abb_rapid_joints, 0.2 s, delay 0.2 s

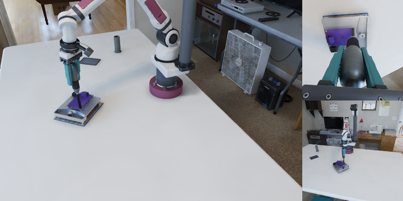R joints -10 28 91 -26 68 45, 440 51 190, 8 -10 -99, 77 64 0, 36. Camera 478 984 721, -30 -75 -59, -93 38 0
MoveAbsJ [-10.1,28.1,91.0,-26.0,67.7,45.4], vmax, fine, tool0;
g_MoveTo 35.6;

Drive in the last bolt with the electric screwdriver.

MoveAbsJ [-9.5,26.9,88.9,-26.6,71.3,43.1], vmax, fine, tool0;
g_MoveTo 20.0;
